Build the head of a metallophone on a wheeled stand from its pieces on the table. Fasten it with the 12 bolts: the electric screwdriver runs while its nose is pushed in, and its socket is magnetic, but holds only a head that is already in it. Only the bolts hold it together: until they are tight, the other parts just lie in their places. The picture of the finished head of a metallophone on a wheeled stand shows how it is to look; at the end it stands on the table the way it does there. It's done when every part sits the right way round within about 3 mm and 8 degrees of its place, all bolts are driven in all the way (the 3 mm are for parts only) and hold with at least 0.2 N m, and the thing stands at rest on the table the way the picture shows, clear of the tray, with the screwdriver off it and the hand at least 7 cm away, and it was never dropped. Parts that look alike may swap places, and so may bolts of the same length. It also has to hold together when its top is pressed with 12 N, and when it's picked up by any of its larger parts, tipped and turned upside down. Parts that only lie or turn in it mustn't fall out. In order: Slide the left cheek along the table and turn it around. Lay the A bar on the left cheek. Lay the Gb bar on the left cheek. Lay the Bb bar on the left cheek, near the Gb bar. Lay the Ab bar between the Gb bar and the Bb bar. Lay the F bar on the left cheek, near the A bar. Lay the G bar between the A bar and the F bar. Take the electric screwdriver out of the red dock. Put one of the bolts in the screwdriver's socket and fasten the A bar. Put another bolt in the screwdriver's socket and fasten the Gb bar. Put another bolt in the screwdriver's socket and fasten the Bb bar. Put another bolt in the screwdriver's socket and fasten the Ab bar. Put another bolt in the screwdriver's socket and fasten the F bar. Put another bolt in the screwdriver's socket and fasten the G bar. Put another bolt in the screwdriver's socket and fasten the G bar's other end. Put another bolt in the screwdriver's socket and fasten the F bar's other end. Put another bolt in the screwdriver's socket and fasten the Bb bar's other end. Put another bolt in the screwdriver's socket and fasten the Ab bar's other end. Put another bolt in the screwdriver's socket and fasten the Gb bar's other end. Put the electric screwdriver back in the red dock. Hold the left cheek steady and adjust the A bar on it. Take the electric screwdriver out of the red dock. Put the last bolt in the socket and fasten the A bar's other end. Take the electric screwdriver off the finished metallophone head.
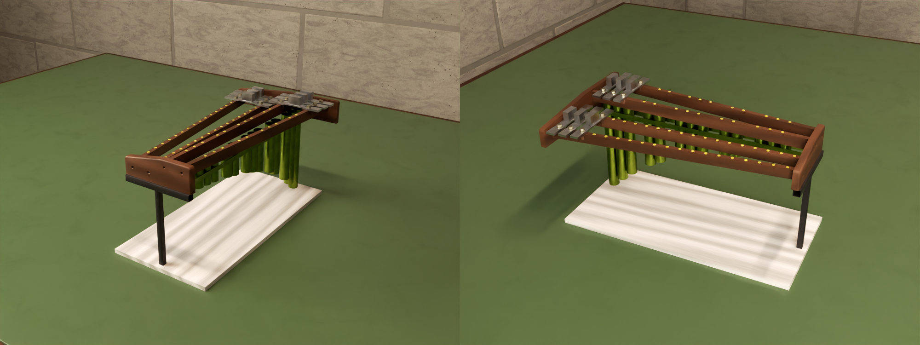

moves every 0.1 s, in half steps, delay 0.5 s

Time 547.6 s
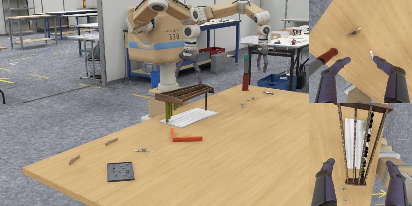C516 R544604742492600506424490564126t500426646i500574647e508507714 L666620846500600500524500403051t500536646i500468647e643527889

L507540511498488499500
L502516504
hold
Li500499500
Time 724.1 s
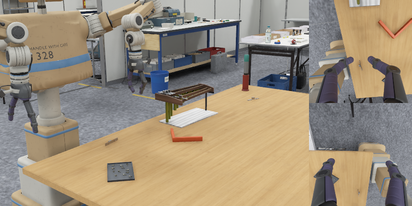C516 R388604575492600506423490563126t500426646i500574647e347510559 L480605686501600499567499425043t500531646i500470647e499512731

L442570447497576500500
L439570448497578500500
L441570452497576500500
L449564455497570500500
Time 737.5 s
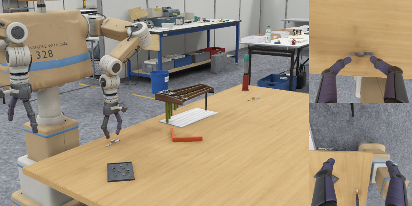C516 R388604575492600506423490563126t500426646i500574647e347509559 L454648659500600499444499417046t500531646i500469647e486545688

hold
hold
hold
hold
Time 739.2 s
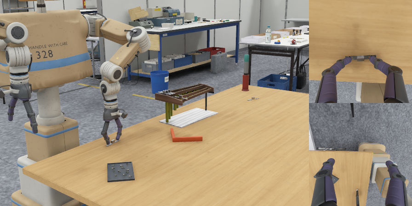C516 R388604574492600506423490563126t500426646i500574647e347509559 L454653659500600499443499418038t500528646i500473646e485549687

Lt500496500i500504500
Lt500496500i500504500
Lt500496500i500504500
Lt500496500i500504500
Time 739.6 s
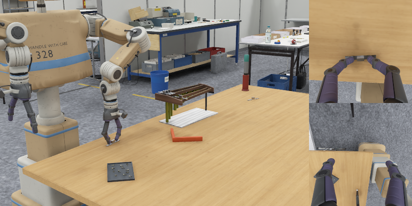C516 R388604575492600506423490563126t500426646i500574647e347509559 L454653659500600499443499418030t500524646i500477646e485549687

Lt500496500i500504500
Lt500496500i500504500
Lt500496500i500504500
Lt500499499i500503499
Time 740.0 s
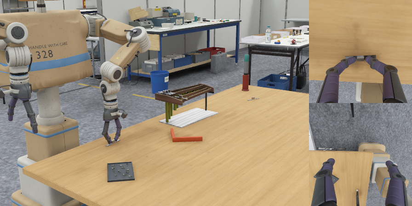C516 R388604575492600506423490563126t500426646i500574647e347509559 L454653659500600499443499418021t500519646i500481646e485549687

Lt500496498i500508497
Lt500492496i500513494
Lt500491496i500513494
Lt500491497i500513495
hold
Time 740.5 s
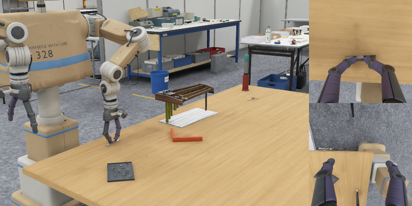C516 R388604575492600506423490563126t500426646i500574647e347509559 L454653659500600499443499418015t500516646i500484647e485549687

hold
hold
hold
hold
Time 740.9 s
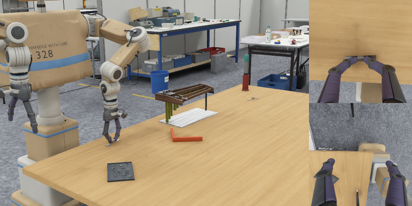C516 R388604575492600506423490563126t500426646i500574647e347509559 L454653659500600499443499418013t500515645i500486646e485549687

hold
L500484503
L500464503
L500456503
L498458503
L499470502
L499486502
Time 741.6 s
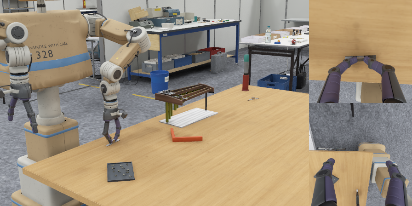C516 R388604575492600506423490563126t500426646i500574647e347509559 L454652659500600499443499418013t500515645i500486646e486548687

hold
hold
hold
hold
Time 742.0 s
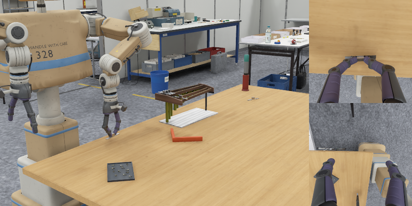C516 R388604575492600506423490563126t500426646i500574647e347509559 L454644659500600499443499418013t500515645i500486646e487542688

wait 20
L500490503
L500468503
L500444503
L500424503
L500412503
L500408503
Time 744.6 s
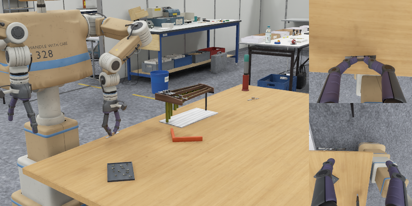C516 R388604575492600506423490563126t500426646i500574647e347509559 L454644659500600499443499418013t500515645i500486646e487542688

L499406504
L500408503
L500418503e493436515
L500434503
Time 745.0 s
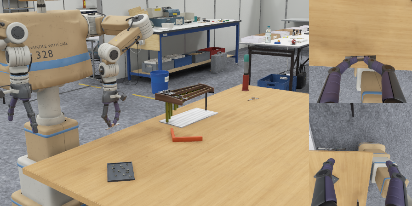C516 R388604575492600506423490563126t500426646i500574647e347509559 L454629659500600499443499418013t500515645i500486646e489531690

L499450504
L498472503
hold
hold
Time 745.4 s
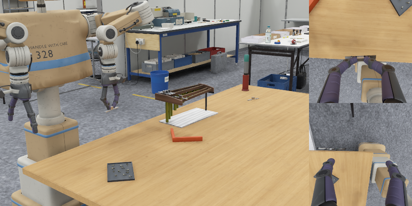C516 R388604575492600506423490563126t500426646i500574647e347509559 L454611659500600499443499418013t500515645i500486646e489517693

L500498503
hold
Li500512496
B500502500
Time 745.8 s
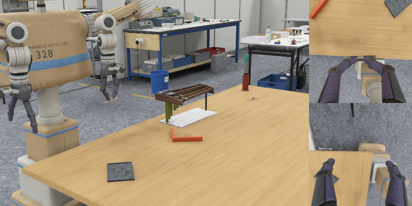C516 R388604575492600506423490563126t500426646i500574647e347509559 L454604659500600499443499418013t500515645i500486646e488512695

Lt500491496 B500510500
Li500513495 B500521500
B500533500
Lt500492497 B500544500
B500552500
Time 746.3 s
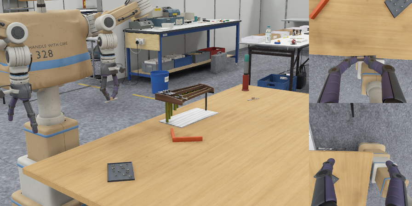C516 R388604575493600506423490563126t500426646i500574647e347509559 L454604659500600499443499418013t500515645i500485646e488512695

B500559501
B500566501
B500568500
B500567500
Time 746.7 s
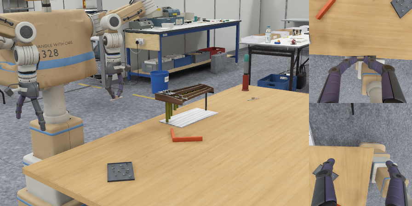C516 R397604585492600506423490563126t500426646i500574647e356509569 L463604670500600499443499418012t500514645i500485646e497512706

B500565501
B500561501
B500555500
B499547500
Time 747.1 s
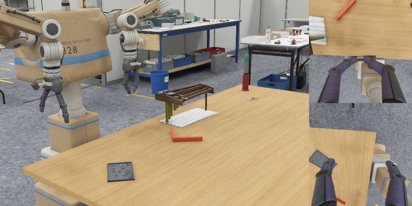C516 R416604608492600506423490563126t500426646i500574647e373509589 L482604693500600499443499418013t500515645i500485646e514512726

B499536500
B500524500
B500511500
hold
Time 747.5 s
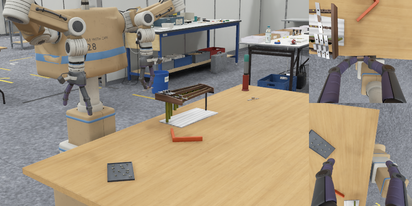C516 R432604627492600506423490563126t500426646i500574647e389509609 L498604712500600499444499417013t500515645i500485646e530512745

hold
hold
hold
hold
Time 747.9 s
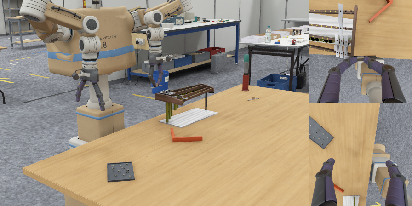C516 R437604633492600506423490563126t500426646i500574647e396509617 L504604718500600499444499417013t500515645i500485646e537512754

hold
hold
hold
hold
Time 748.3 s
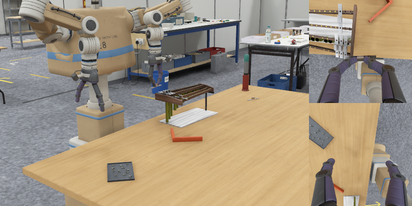C516 R437604633492600506423490563126t500426646i500574647e396509617 L503604718500600499444499417013t500515645i500485646e537512754

hold
hold
hold
hold
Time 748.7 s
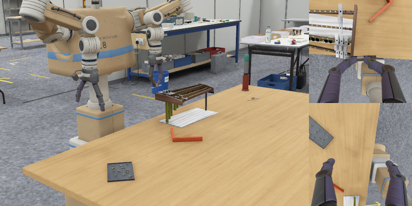C516 R437604633492600506423490563126t500426646i500574647e396509617 L503604718500600499444499417013t500515645i500485646e537512754

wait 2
L508498499500486500500
L521498496500466500500
L535500491500446500500
L543502487500434500500e509506512
L549502485500426500500e504494511
L551498484498422499500
L552498485498420499500
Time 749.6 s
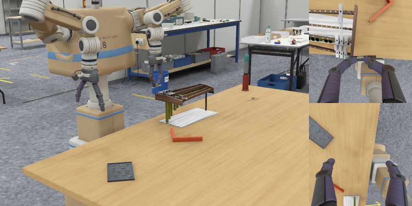C516 R437604633492600506423490563126t500426646i500574647e396509617 L504604717500600499449500414013t500515645i500485646e537513754

L552504485498418499500
L551506486500422497500
L544508489500430497500
L531516493500442500500
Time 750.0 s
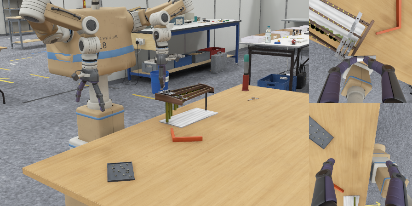C516 R437604633492600506423490563126t500426646i500574647e396509617 L514605714500600500496500400013t500515645i500485646e539513757

L513524500500458500500
L502520504498478499500
L499508504498492499500
hold
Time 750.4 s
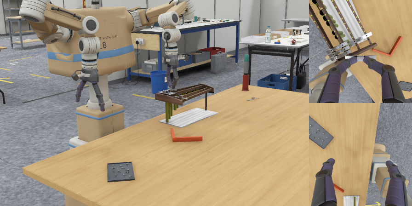C516 R437604633492600506423490563126t500426646i500574647e396509617 L525606710501600500551499414013t500515645i500485646e541517758

hold
hold
hold
Li500514494
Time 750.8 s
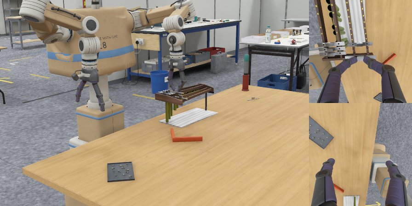C516 R437604633492600506423490563126t500426646i500574647e396509617 L528611709501600500572499430013t500515645i500485646e542521758

hold
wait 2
Li500513495
hold
hold
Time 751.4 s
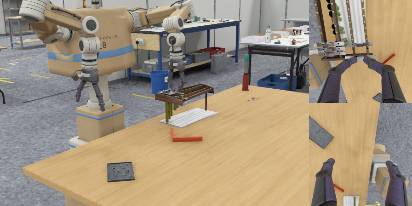C516 R437604633492600506423490563126t500426646i500574647e396509617 L528611709501600500572499430012t500515645i500486646e542520758

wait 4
L500500503
L499512502
L500526500500498500500e496512489
L502528501
L500522503
L500516503
L500514503
hold
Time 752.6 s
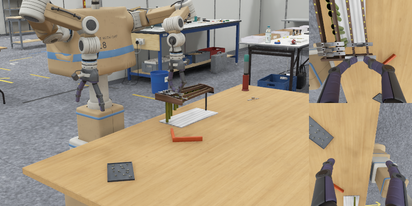C516 R437604633492600506423490563126t500426646i500574647e396509617 L528613709501600500572500430012t500515645i500486646e541522757

hold
L499498502
hold
hold
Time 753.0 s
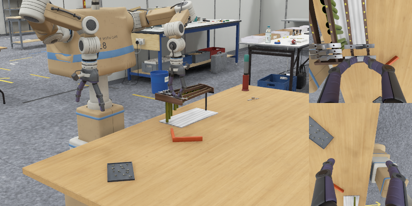C516 R437604633492600506423490563126t500426646i500574647e396509617 L528618709501600500572499431012t500515645i500486646e541524756

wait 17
Lt500496499i500507498
Lt500499500i500501500
Lt500502500i500498500
Lt500503500i500497500
hold
hold
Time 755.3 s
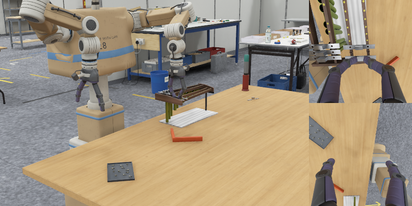C516 R437604633492600506423490563126t500426646i500574647e396509617 L528619709501600500572499431012t500515645i500486646e541525756

Lt500501500i500499500
Lt500501500i500499500
Lt500501500i500499500
Lt500501500i500499500
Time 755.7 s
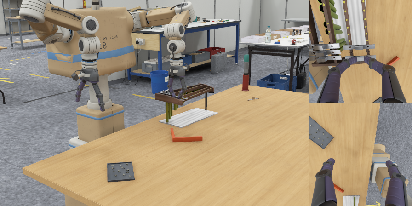C516 R437604633492600506423490563126t500426646i500574647e396509617 L528618709501600500572499431020t500519646i500482646e541525756

L499484504t500502500i500497500
L498458503
L499440502i500498500
L499440502t500501500
L499456502e492466501
L499476502
hold
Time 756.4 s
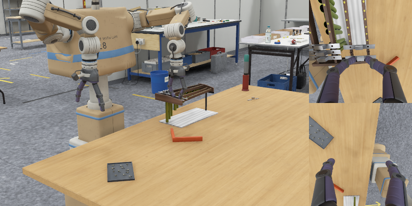C516 R437604633492600506423490563126t500426646i500574647e396509617 L528616709501600500572499431023t500520646i500480646e541522757

hold
hold
hold
hold
